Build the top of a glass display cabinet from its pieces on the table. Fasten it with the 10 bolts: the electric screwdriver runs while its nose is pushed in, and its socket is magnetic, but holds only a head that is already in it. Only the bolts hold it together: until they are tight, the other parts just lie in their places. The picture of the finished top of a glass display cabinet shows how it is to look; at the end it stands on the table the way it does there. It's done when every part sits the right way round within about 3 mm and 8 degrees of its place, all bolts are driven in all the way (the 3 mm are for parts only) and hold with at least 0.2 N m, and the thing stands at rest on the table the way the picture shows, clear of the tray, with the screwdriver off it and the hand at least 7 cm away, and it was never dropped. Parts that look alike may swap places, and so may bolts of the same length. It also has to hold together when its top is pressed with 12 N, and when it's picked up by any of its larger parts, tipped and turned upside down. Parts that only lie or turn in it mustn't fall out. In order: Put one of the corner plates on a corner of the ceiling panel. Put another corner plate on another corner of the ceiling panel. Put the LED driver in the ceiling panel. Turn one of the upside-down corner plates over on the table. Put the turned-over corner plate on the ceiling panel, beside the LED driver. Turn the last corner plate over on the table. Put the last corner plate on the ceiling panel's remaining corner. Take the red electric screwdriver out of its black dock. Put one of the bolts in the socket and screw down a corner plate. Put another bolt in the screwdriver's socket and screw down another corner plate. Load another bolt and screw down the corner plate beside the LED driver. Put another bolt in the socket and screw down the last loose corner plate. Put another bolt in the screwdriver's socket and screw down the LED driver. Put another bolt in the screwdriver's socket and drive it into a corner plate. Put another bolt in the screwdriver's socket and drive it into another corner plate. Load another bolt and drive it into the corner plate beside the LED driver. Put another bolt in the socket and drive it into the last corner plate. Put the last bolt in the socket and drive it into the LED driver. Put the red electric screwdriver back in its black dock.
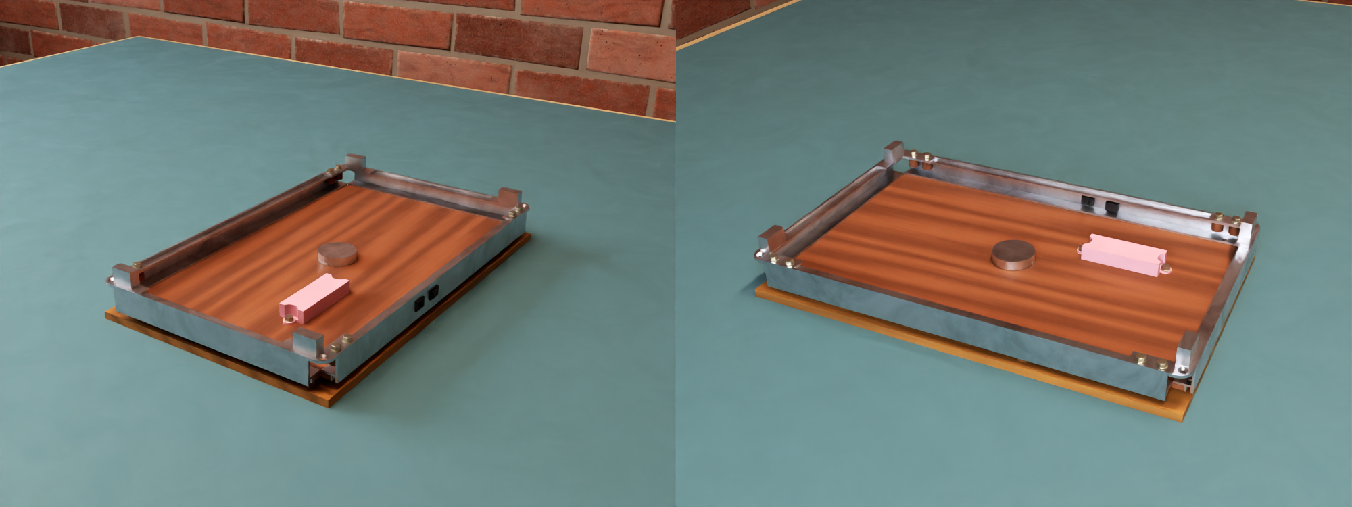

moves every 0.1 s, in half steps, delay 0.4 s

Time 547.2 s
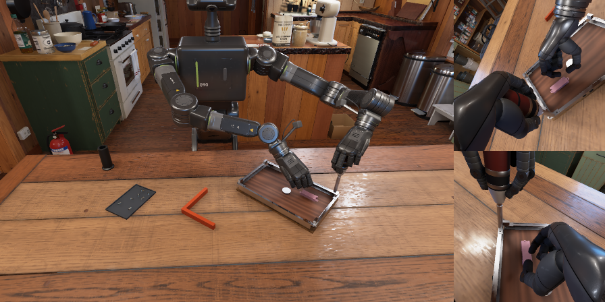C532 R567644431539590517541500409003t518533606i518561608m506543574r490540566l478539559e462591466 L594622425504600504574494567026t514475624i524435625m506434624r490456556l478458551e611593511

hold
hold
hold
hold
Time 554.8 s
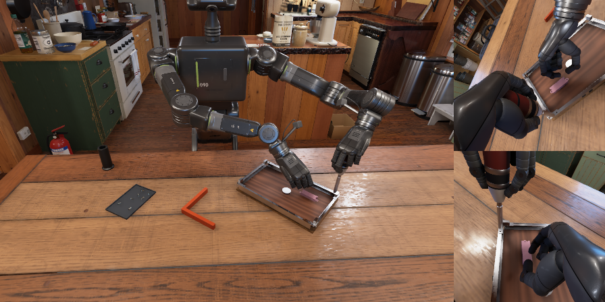C532 R567644431539590517541500409003t518533606i518561608m506543574r490540566l478539559e462591466 L594622425504600504574494567026t514476624i524436625m507434625r489456556l478458551e611593511

L497506501
L497502501
L497494501
L499492502
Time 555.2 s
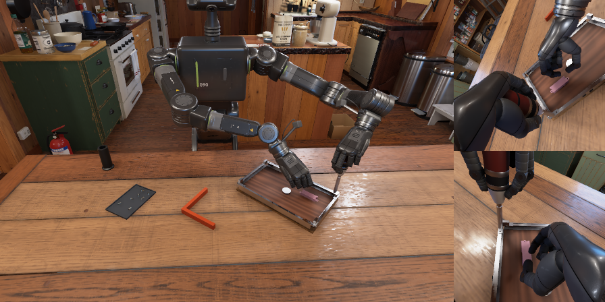C532 R567644431539590517541500409003t518533606i518561608m506543574r490540566l478539559e462591466 L594622425504600503574495567026t516475624i524435625m507434625r489456556l478458551e611594512

hold
L499502502
L499510502
L499512502t496471489
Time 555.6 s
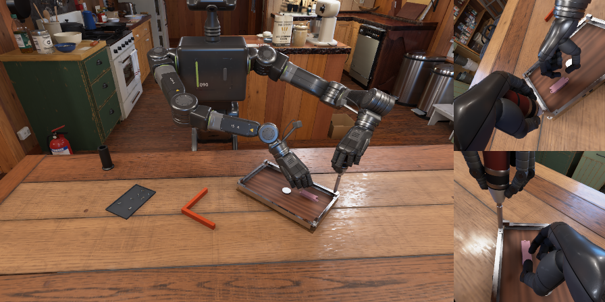C532 R567644431539590517541500409003t518533606i518561608m506543574r490540566l478539559e462591466 L594622426504600504574494567026t514476624i524436625m507434625r489456556l478458551e611594511

hold
hold
hold
L497500501
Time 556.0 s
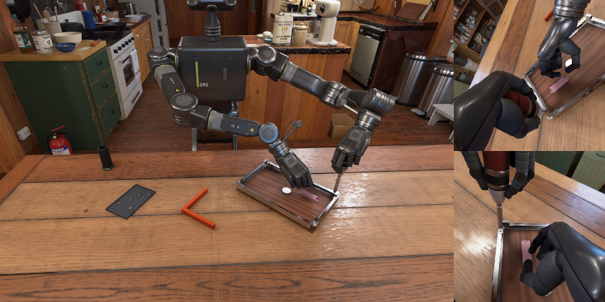C532 R567644431539590517541500409003t518533606i518561608m506543574r490540566l478539559e462591466 L594622426504600503574495567026t515475624i524436625m507433625r489456556l478458551e611594511

L497494501
L499492502t496471490
hold
L499502502
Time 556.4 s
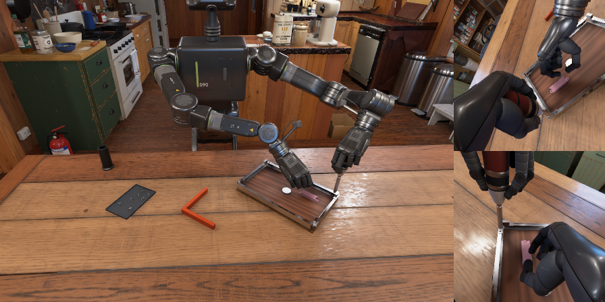C532 R567644431539590517541500409003t518533606i518561608m506543574r490540566l478539559e462591466 L594623426504600503574495567026t515475624i524436625m507433625r489456556l478458551e611594512

L497510501
L497512501t497471490
hold
hold
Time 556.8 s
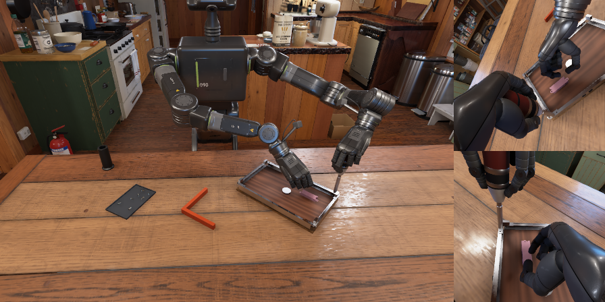C532 R567644431539590517541500409003t518533606i518561608m506543574r490540566l478539559e462591466 L594622426504600504574495567026t514475624i524436625m507433625r489456556l478458551e611593511

Lt494471489
L499506502
hold
hold
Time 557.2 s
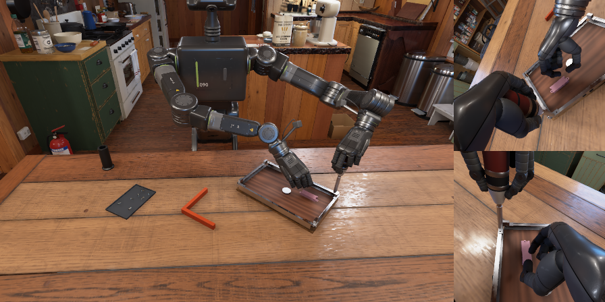C532 R567644431539590517541500409003t518533606i518561608m506543574r490540566l478539559e462591466 L594623425504600503574495567026t516475624i524435625m507434625r490457556l478458551e611594512

hold
Lt497471490
hold
L503500504497500501500
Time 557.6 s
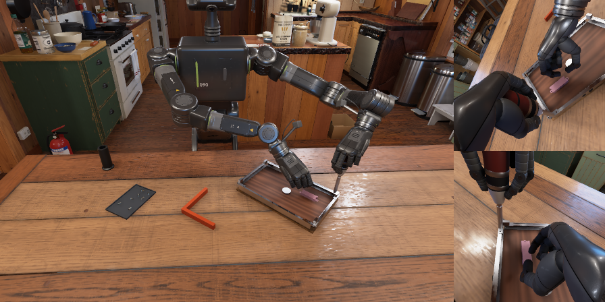C532 R567644431539590517541500409003t518533606i518561608m506543574r490540566l478539559e462591466 L594623426504600503574495567026t515475624i524436625m507433625r489456556l478458551e611594512

L505496507494500504500
L512496512489500508500
L516500517486500511500
L517502519485500513500
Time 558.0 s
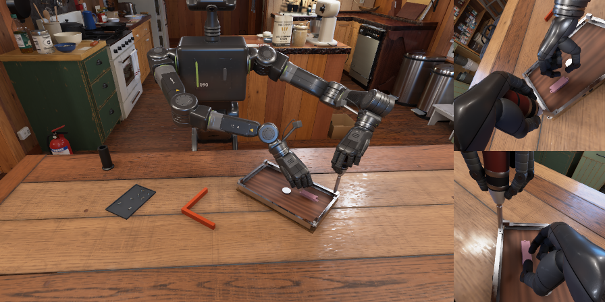C532 R567644431539590517541500409003t518533606i518561608m506543574r490540566l478539559e462591466 L594623426504600503574495567026t515475624i524436625m507433625r489456556l478458551e611594511

L517502519485500513500
L518502518485500513500
L518504518485500513500
L518504518485500513500
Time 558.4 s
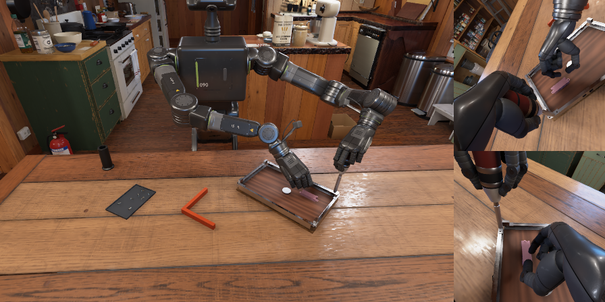C532 R567644431539590517541500409003t518533606i518561608m506543574r490540566l478539559e462591466 L596622428496600495574506567026t515475624i525435625m507433625r489456556l478458551e613594518

L518504518485500513500e509498537
L518502518488500512500
L517498515489500510500
L510490511m499513495
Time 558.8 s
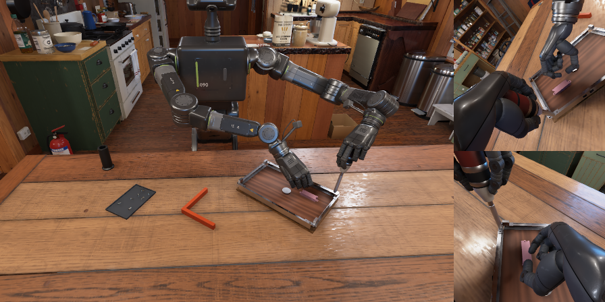C532 R567644431539590517541500409003t518533606i518561608m506543574r490540566l478539559e462591466 L599622430487598487573518566026t515475624i525435625m507433625r489456556l478458551e615594524

L504480506
L498466504498500499500t498471490
L496456503
L495444502
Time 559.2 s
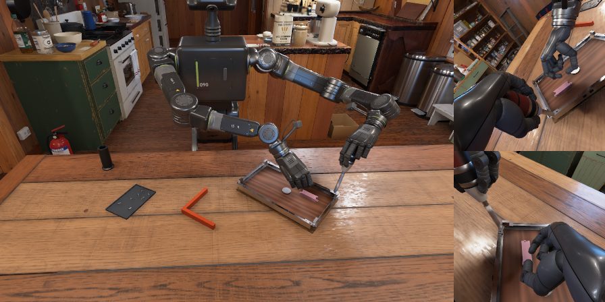C532 R567644431539590517541500409003t518533606i518561608m506543574r490540566l478539559e462591466 L602623433479595479571530564026t515475624i525435625m507433625r489456556l478458551e616595530

L496440500t499471490
L497456501
hold
Lt500471490
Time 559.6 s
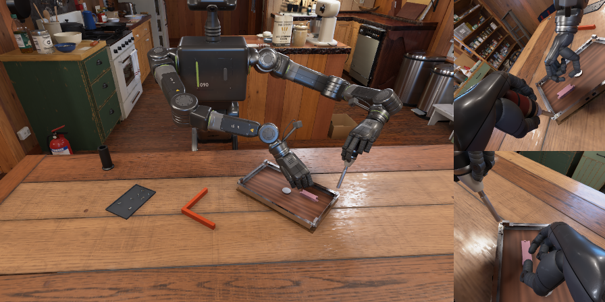C532 R567644431539590517541500409003t518533606i518561608m506543574r490540566l478539559e462591466 L602616433479595478571530563026t514475624i524436625m507433625r489456556l478458551e617592531

hold
hold
hold
hold
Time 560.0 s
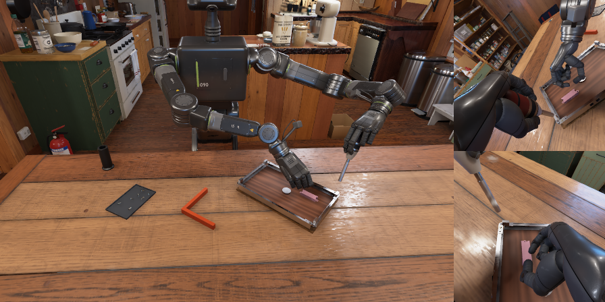C532 R567644431539590517541500409003t518533606i518561608m506543574r490540566l478539559e462591466 L602611433479595478571530563026t514475624i524436625m507433625r489456556l478458551e617590530

hold
hold
hold
hold
Lt501471490
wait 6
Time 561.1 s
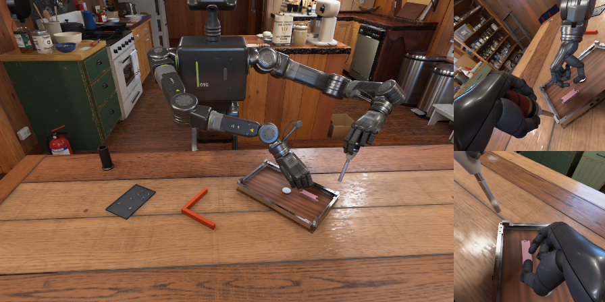C532 R567644431539590517541500409003t518533606i518561608m506543574r490540566l478539559e462591466 L602611433479595478571530563026t514475624i524435625m507433625r489456556l478458551e617591530

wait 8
Lt501471490
hold
hold
Lt501471489
hold
Lm499513496
hold
hold
Lt501471489
Lm500513495
hold
hold
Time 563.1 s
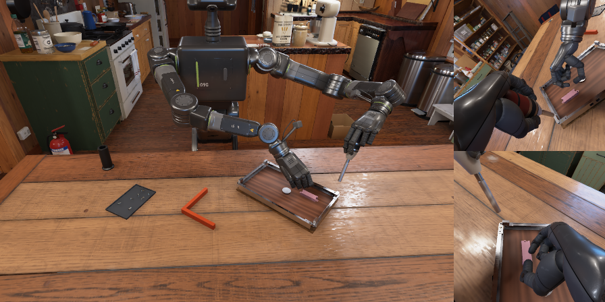C532 R567644431539590517541500409003t518533606i518561608m506543574r490540566l478539559e462591466 L602611433479595478571530563026t515475624i524435625m506433625r489456556l478458551e617591530

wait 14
Lt502471489
hold
hold
Li498511496
hold
hold
hold
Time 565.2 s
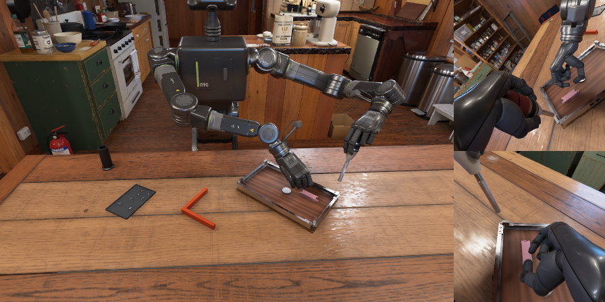C532 R567644431539590517541500409003t518533606i518561608m506543574r490540566l478539559e462591466 L602611433479595478571530563026t515475624i524435625m506433625r489456556l478458551e617591530

Lt501471490
hold
hold
hold
hold
hold
hold
hold
hold
Li498511497
hold
Lt500471489
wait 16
R495492502
R490476502500504500500
R473466500499512502500
R439476497499522502500
R407492495500530504500
R388500493500536504500e416504475
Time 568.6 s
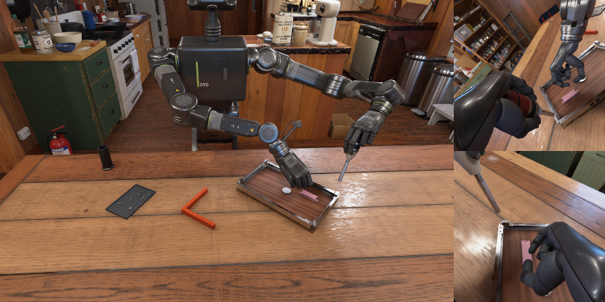C532 R567644431539590517541500409003t518533606i518561608m506543574r490540566l478539559e461591466 L602611433479595478571530563026t515475624i524435625m506433625r489456556l478458551e617591530

R385500494500538504500
R385500494500538504500
R389500496500538504500e430504493
R390502494500538504500
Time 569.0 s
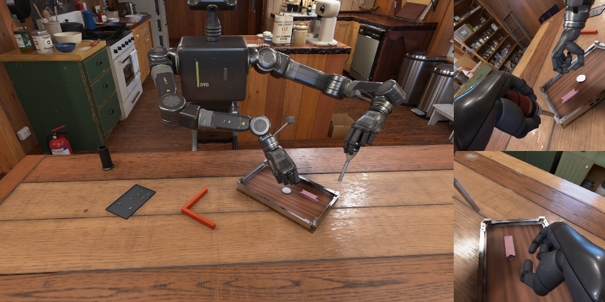C532 R551640429540591509523500403003t518533606i518561608m506543574r490540566l478539559e448590461 L602611433479595478571530563026t515475624i524435625m506433625r489456556l478458551e617591530

R389504491500538504500e436500498
R387504490502536505500
R385502489501538507500
R389504491502538505500e442502505
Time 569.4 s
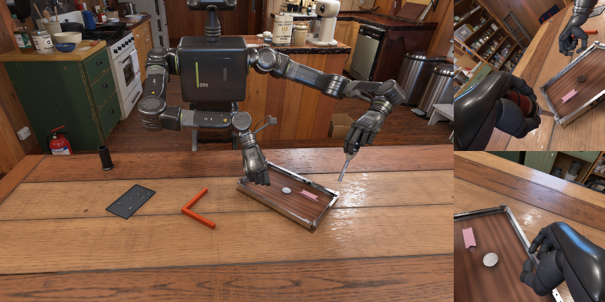C532 R529640427539592498497499400003t518533606i518561608m506543574r490540566l478539559e432591459 L602611433479595478571530563026t515475624i524436625m506433625r489456556l478458551e617591530

R391506492502538505500
R389504491504538506500
R389504491505536504500e445500513
R388504493503536504500
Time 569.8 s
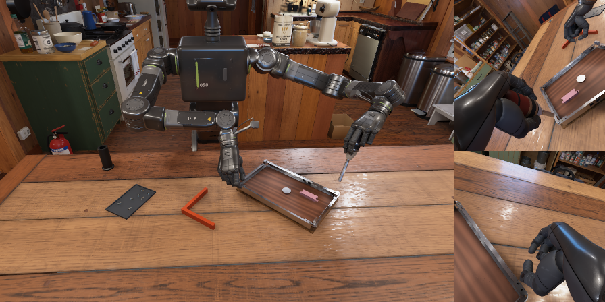C532 R510641425535593490474499403003t518533606i518561608m506543574r490540566l478539559e422592459 L602611433479595478571530563026t515475624i524436625m506433625r489456556l478458551e617591530

R385504494502538505500
R390504494502538505500e448498517
R391502492503538504500
R390506489503538504500
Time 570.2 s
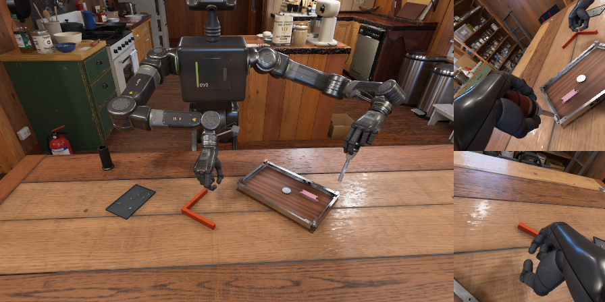C532 R488642422529594484451500413003t518533606i518561608m506543574r490540566l478539559e410592461 L602611433479595478571530563026t515475624i524436625m506433625r489456556l478458551e617591530

R392508490505538504500e452498521
R392506488505538503500
R392502488505538503500
R389502491504538502500e455492525
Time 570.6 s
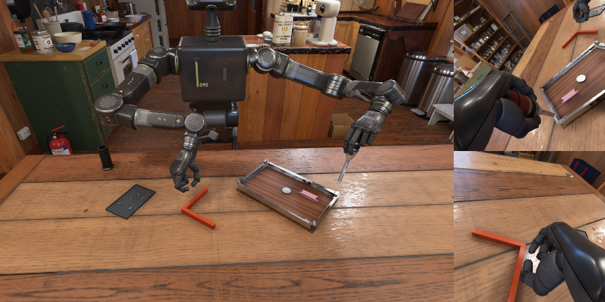C532 R464644420521595478428500431003t518533606i518561608m506543574r490540566l478539559e395592466 L602611433479595478571530563026t515475624i524436625m506433625r489456556l478458551e617591530

R389502491503538504500
R389502491503536504500
R398502491504534502500
R411504491504530502500
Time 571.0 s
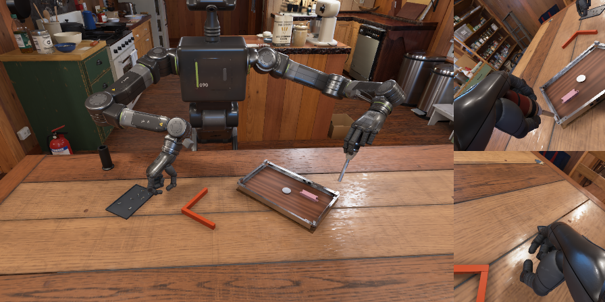C532 R445645418514596477414501449003t518533606i518561608m506543574r490540566l478539559e388591470 L602611433479595478571530563026t515475624i524436625m506433625r489456556l478458551e617591530

R435508493504524502500e483494512
R463520498502514501500
R484526501
R494520504
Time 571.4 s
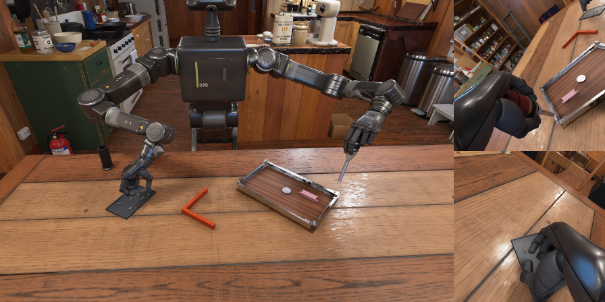C532 R424645415507597477404500471003t518533606i518561608m506543574r490540566l478539559e380590475 L602611433479595478571530563026t515475624i524436625m506433625r489456556l478458551e617591530

R496506503
hold
hold
hold
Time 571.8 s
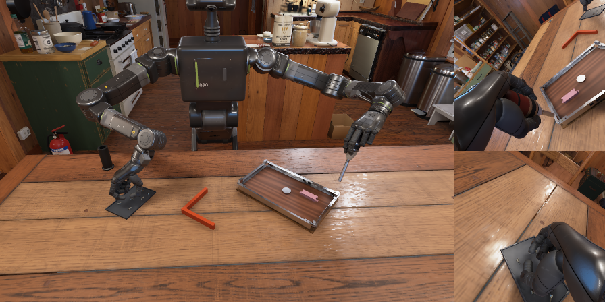C532 R417650415505597478402500480003t518533606i518561608m506543574r490540566l478539559e378590477 L602611433479595478571530563026t515475624i524436625m506433625r489456556l478458551e617591529

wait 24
R499500502
R500512496
R503526490
R501534489
R499534493
R497522496
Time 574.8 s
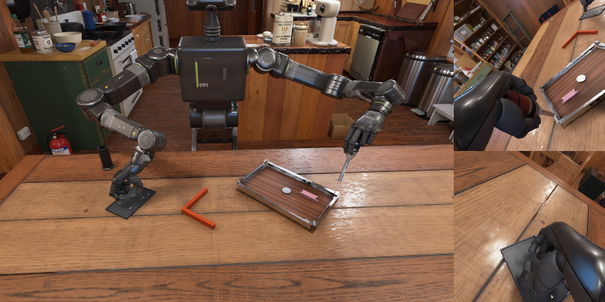C532 R417650415505597477402500480003t518533606i518561608m506543574r490540566l478539559e378591477 L602611433479595478571530563026t515475624i524436625m506433625r489456556l478458551e617591530

hold
R499500502
hold
hold
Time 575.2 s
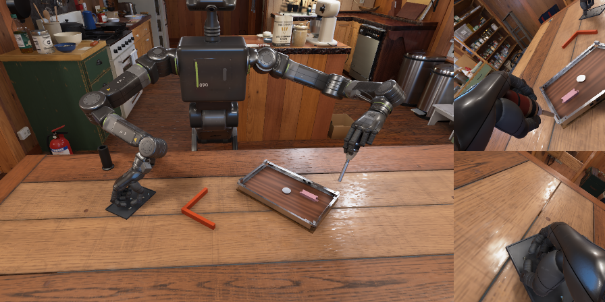C532 R417657413505597478402500480003t518533606i518561608m506543574r490540566l478539559e380594477 L602611433479595478571530563026t515475624i524436625m506433625r489456556l478458551e617591530

R496500503
R496504503
R496506503
R498504504
R499502502
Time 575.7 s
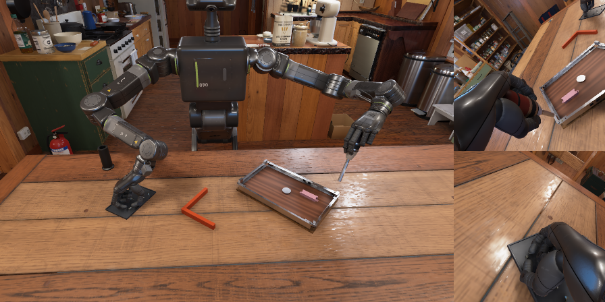C532 R418658412505597477402500480003t518533606i518561608m506543574r490540566l478539559e380594477 L602611433479595478571530563026t515475624i524436625m506433625r489456556l478458551e617591530

R499502502500498500500
Lt500471490
hold
R499500502t500504500i501496500
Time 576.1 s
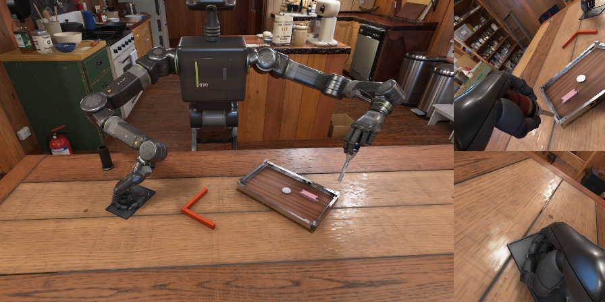C532 R417659413505597477402500480003t518533606i518561608m506543574r490540566l478539559e380595477 L602611433479595478571530563026t515475624i524436625m506433625r489456556l478458551e617591530

Rt500505500i501495500
Ri501495500
R497502501i500495500
Ri500495500
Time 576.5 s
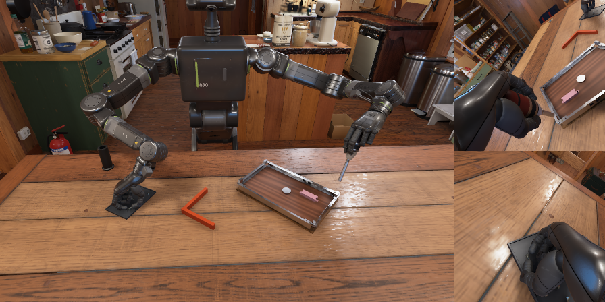C532 R417659413505597478402500479003t518533606i518561608m506543574r490540566l478539559e380595477 L602611433479595478571530563026t515475624i524436625m506433625r489456556l478458551e617591530

hold
Rt500502500
R499500502t500503500i500498500
Li497511497
